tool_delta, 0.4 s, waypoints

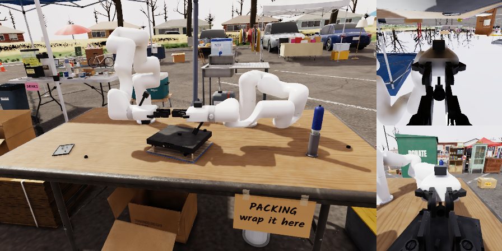R -130 340 1056, 98 0 -18, -18 0 -98, 26. L -65 338 1042, -98 0 19, -19 0 -98, 16. Camera 524, -2 36 93, 100 5 0

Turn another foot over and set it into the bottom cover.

R501502509500500500500 L500500500500500500484
